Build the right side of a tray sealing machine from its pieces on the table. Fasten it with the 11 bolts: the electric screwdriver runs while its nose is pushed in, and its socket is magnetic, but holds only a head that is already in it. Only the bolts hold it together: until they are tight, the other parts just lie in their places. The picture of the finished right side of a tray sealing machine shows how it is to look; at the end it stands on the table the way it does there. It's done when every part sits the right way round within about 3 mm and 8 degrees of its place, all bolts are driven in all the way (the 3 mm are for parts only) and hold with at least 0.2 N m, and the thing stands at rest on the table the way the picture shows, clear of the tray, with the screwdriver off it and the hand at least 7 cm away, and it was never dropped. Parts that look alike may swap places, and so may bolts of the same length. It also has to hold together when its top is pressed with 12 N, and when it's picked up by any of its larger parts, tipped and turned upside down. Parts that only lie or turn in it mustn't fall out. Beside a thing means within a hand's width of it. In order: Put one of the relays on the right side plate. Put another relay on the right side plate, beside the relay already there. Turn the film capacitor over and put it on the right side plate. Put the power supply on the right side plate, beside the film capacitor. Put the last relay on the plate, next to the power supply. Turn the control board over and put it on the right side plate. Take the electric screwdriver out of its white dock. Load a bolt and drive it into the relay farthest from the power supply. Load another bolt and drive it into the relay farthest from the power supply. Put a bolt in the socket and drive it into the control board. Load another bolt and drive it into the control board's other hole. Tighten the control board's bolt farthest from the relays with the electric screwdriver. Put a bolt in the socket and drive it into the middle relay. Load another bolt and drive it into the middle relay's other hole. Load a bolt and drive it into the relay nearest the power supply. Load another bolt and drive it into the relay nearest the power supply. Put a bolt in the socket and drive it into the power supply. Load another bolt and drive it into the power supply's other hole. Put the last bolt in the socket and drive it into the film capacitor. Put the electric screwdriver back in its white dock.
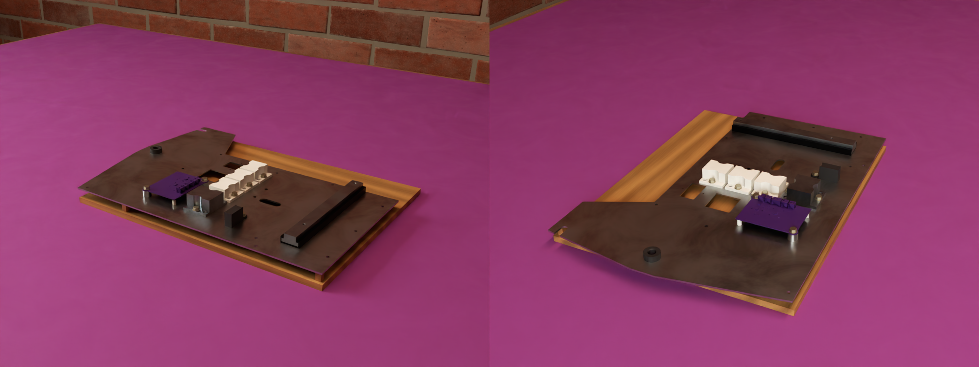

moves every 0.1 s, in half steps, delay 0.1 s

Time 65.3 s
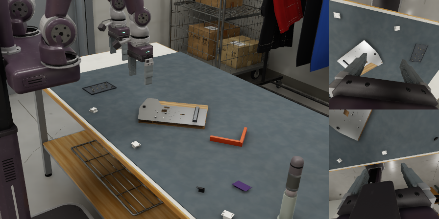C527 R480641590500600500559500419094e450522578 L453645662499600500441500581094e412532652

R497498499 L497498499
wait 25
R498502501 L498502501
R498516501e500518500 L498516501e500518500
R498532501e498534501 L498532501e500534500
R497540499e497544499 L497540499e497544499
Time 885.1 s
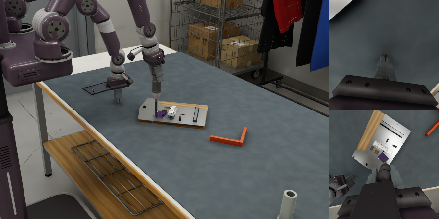C527 R496661641522597514553500415036e455544616 L447711686496600505416499446002e418592676

R499468498
R512466492
R528466485
R540466482
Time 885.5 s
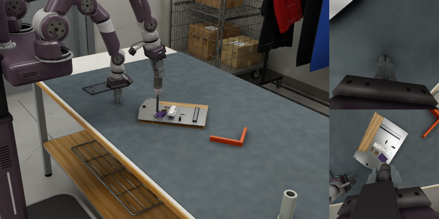C527 R498655640522597514553500415036e454541614 L447711686496600505416499446002e418592676

R544466480
R534470482
R520478486
R507486492
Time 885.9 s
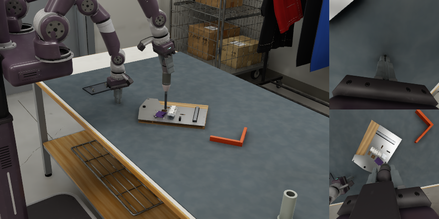C527 R507650636522597514553500415036e455539610 L447712686496600505416499446002e418592676

hold
hold
hold
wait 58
L498494501
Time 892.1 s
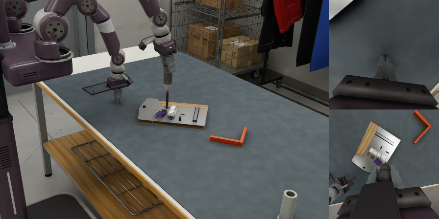C527 R507649635522596514553500415036e456539609 L447711686496600505416499446002e418592676

L497480499
R495494503501498502500 L497462499
R483494510507496506500 L498444501
R467492519513492509500 L497440499494500496500
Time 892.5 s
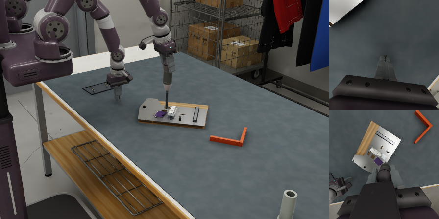C527 R507649636521597515554501416036e456539609 L447706686497600505416500446002e417588676

R450490530517486514500 L502452490480496485500
R441488538521482517500 L509466485469492475500
R438488542524482518500 L513482485462490469500e445506534
R438486542526482519500e497504495 L518492483457488465500
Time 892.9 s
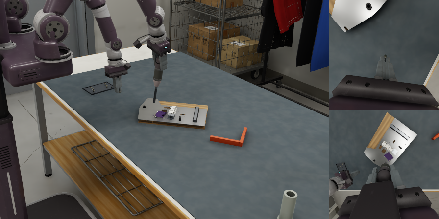C527 R496648643508595529561519423036e454538608 L448697683510599489419502442002e413578679

R437486540528482518500 L518494481455488464500
R440486541527484516500 L520490482456490463500
R444496541521486512500 L517492484457492465500
R452498540515490509500 L516490486462492469500
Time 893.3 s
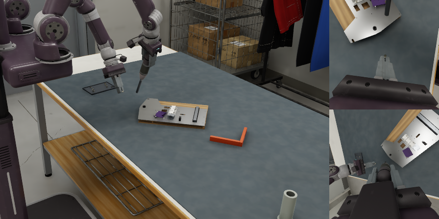C527 R483646652491588547566541436036e453539607 L453696679536585461424502435002e401586685

R461508535510494507500 L512496488469494475500
R469514529 L508502490476496480500
R477514522 L505512491486496489500
R483508512 L501516493494498496500
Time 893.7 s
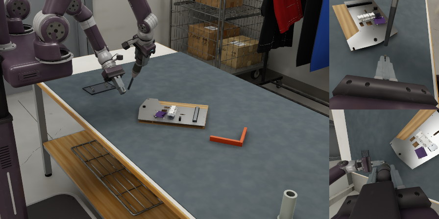C527 R476649659487585551566546441036e452541611 L455696677550568446427500432002e396596690

R491500504
R496496500
hold
L497500499
hold
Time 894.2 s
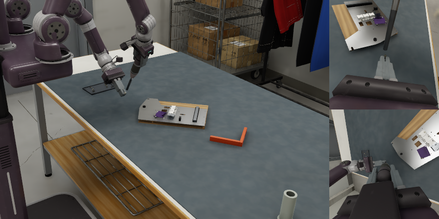C527 R475650661487585551566546441036e452542612 L456697676551567445427499431002e396599690

hold
hold
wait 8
R495498498
R490504498
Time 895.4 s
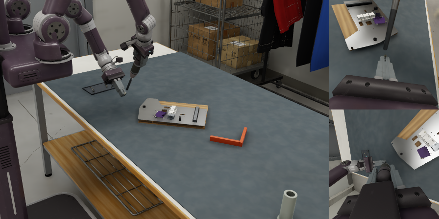C527 R475650661487585551566546441036e451542612 L456698676551567445427499431002e396599690

R488510497
R491510500
R495508503
R495506503 L498496501
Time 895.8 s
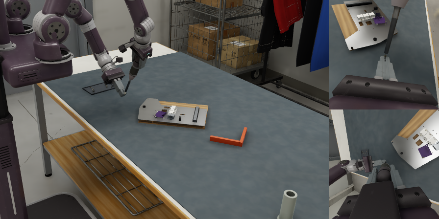C527 R473653661487585551566546441036e452544613 L456698676551567445427499431002e396599690

R496502500
R496500500
hold
hold
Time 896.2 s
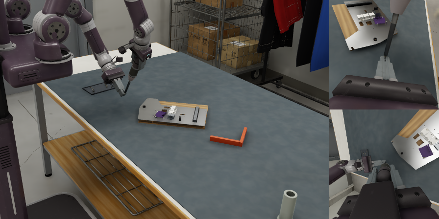C527 R473654661487585551566546441036e452545613 L456697676551567445427499431002e396599690

R497496499 L499498498
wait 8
R496498500
R496500502
R495502503
R495504503503500501500 L499496498499500498500
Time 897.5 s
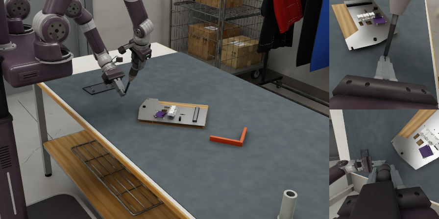C527 R473654662487585551567546441036e452545614 L455698676550567446427499431002e396599690

R495506503
hold
hold
hold
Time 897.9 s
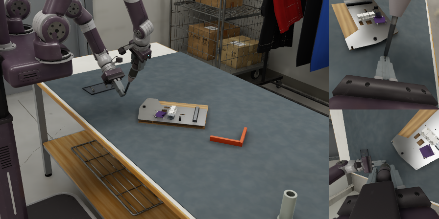C527 R472655662486585551567546441036e452546614 L455698676551567446427499431001e396599690

hold
hold
R497496499
R499494498
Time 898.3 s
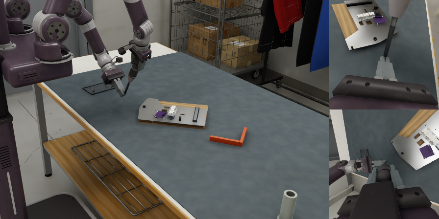C527 R472655662486585551567546441036e452545614 L455698676551567446427499431001e396599690

hold
R498496501
hold
hold
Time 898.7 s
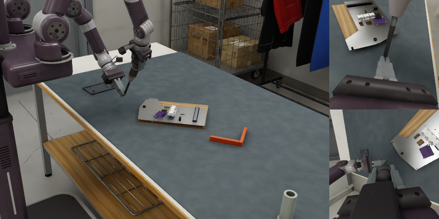C527 R473655662486585551567546441036e452545614 L456698676551567446427499431001e396599690

hold
hold
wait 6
L497500499500500500514
L497500499500500500509
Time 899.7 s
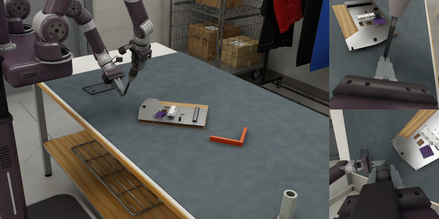C527 R473655662486585551567546441036e452545614 L456697676551567445427499431001e396599690

hold
hold
hold
hold
hold
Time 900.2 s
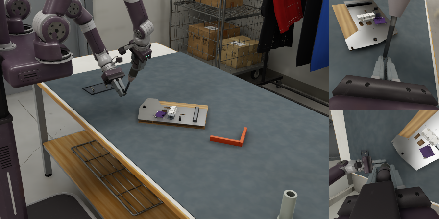C527 R473655662486584552566547441036e452545614 L456698676551567445427499431010e396599690

R500488496
R502476490
R504474489
R503480492
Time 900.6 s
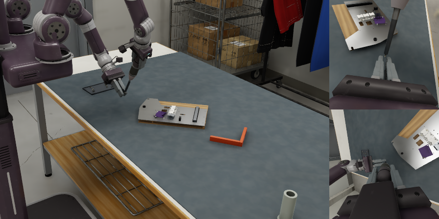C527 R473652661487584552566547441036e452544613 L456698676551567445427499431010e396599690

R500488496
hold
hold
hold
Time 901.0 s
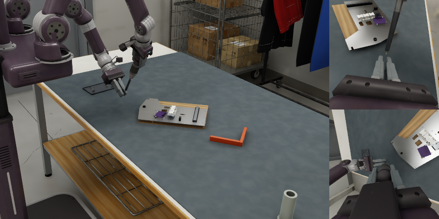C527 R474651660486584552566547441036e451542612 L456698676551567445427499431010e396599690

hold
hold
hold
hold
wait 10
